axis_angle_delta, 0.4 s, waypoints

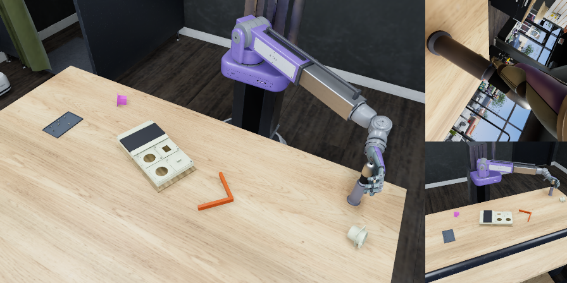R 592 622 141, 79 -55 -27, 55 83 -10, 0, tips 64 96 80, 23 88 110, 5 92 116, -14 87 111, -33 76 96. Base. Camera 1429 524 1021, -63 -33 -71, -47 88 1

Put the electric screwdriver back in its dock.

position: -0.5 0.3 0.0; rotation: 0.32 0.86 0.40 0.1; thumb: 0.0 -0.1 0.1; index: 0.0 0.0 0.0; middle: 0.0 0.0 0.0; ring: 0.0 0.0 0.0; little: 0.0 0.0 0.0
base: 0.0 0.0 0.0
